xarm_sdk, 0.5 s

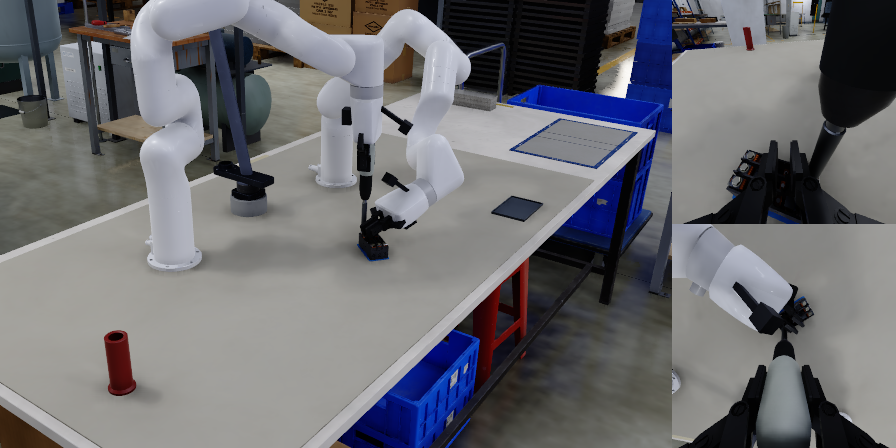R 372 4 230, 3 1 -100, 34 -94 0, 36. L 402 -2 62, -32 -89 -33, -94 34 0, 13. Camera 1234 -1352 788, -52 75 -41, 82 58 2
right.set_servo_cartesian([372.1, 4.5, 230.1, 180.0, -1.8, 19.9])
right.set_gripper_position(345)
left.set_servo_cartesian([401.6, -2.1, 62.1, -179.6, -70.5, -110.5])
left.set_gripper_position(124)

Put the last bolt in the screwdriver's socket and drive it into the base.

right.set_servo_cartesian([372.0, 4.4, 224.3, 180.2, -2.2, 19.8])
right.set_gripper_position(0)
left.set_servo_cartesian([401.7, -2.1, 61.9, -179.7, -70.5, -110.4])
